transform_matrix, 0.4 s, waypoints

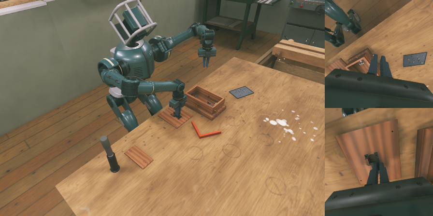R 420 -17 28, 0 0 -100, 3 100 0, 7. L 371 329 202, 0 -1 -100, 71 71 0, 9. Base. Camera 1054 -771 905, -55 53 -65, 72 69 -5
right matrix: -0.999 0.032 0.003 0.420 0.032 1.000 0.000 -0.017 -0.003 0.000 -1.000 0.028; gripper: 0.007
left matrix: -0.707 0.708 0.002 0.371 0.708 0.707 -0.006 0.329 -0.006 -0.003 -1.000 0.202; gripper: 0.009
base: 0.000 0.000 0.000

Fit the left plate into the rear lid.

right matrix: -0.999 0.032 0.003 0.420 0.032 1.000 -0.002 -0.017 -0.003 -0.002 -1.000 0.025; gripper: 0.022
left gripper: 0.010
